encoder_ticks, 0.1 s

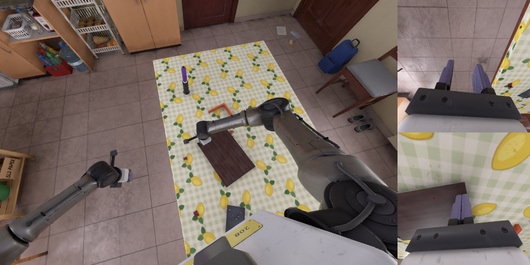R joints 51 32 -101 83 57 -58 -30, 438 -177 35, 0 0 -100, 100 7 0, 1. L joints 65 51 -105 107 63 -63 40, 419 259 158, 0 -1 -100, -42 -91 0, 40. Torso joints 510. Base. Camera 209 -27 873, 32 -17 -93, -48 -88 0
2632,2412,903,2992,2693,1391,1706,1,2788,2626,852,3261,2759,1332,2500,40,510,0,0,2048

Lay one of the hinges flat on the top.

2632,2412,903,2991,2692,1392,1706,26,2788,2626,852,3261,2759,1332,2500,40,510,0,0,2048
